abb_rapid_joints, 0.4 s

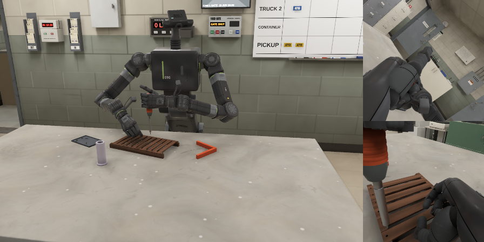R joints 30 41 -36 104 69 -45 15, 487 -100 50, -5 58 -82, 90 38 21, 6, tips 17 32 106, 18 62 108, 6 44 74, -10 40 66, -21 39 60. L joints 38 21 -49 106 103 -25 31, 400 -122 248, -42 -90 8, -90 41 -11, 0, tips 68 -94 80, 22 -41 72, 5 -34 64, -11 -32 63, -28 -42 72. Torso joints 249. Base. Camera 1930 341 618, -94 -15 -31, -16 99 -1
T_ROB_R: MoveAbsJ [30.1,40.8,-35.9,103.8,68.8,-44.6,14.5], vmax, fine, tool0;
T_ROB_R: g_MoveTo 5.9;
T_ROB_R: Set_thumb [17.4,31.9,106.2];
T_ROB_R: Set_index [18.2,62.0,108.1];
T_ROB_R: Set_middle [6.1,43.6,74.3];
T_ROB_R: Set_ring [-9.6,39.8,65.6];
T_ROB_R: Set_little [-20.9,38.8,59.6];
T_ROB_L: MoveAbsJ [37.7,21.0,-48.7,106.5,102.5,-25.1,31.1], vmax, fine, tool0;
T_ROB_L: g_MoveTo 0.0;
T_ROB_L: Set_thumb [67.7,-94.1,79.7];
T_ROB_L: Set_index [21.7,-40.7,72.1];
T_ROB_L: Set_middle [5.2,-34.3,64.3];
T_ROB_L: Set_ring [-11.1,-32.5,62.6];
T_ROB_L: Set_little [-28.4,-42.4,72.3];
Set_torso [249.5];
Set_base [0.0,0.0,0.0];

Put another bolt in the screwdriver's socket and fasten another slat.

T_ROB_R: g_MoveTo 5.8;
T_ROB_R: Set_thumb [18.1,31.9,107.1];
T_ROB_R: Set_index [18.0,61.2,108.0];
T_ROB_R: Set_middle [6.1,43.6,74.1];
T_ROB_R: Set_ring [-9.6,40.2,65.0];
T_ROB_R: Set_little [-21.2,39.4,59.0];
T_ROB_L: MoveAbsJ [36.0,20.4,-48.8,106.1,102.7,-25.2,28.8], vmax, fine, tool0;
T_ROB_L: Set_thumb [64.8,-95.3,80.1];
T_ROB_L: Set_index [22.7,-42.5,68.1];
T_ROB_L: Set_middle [5.6,-37.4,60.2];
T_ROB_L: Set_ring [-11.2,-34.3,59.2];
T_ROB_L: Set_little [-28.5,-42.5,70.7];
Set_base [0.0,0.3,0.0];
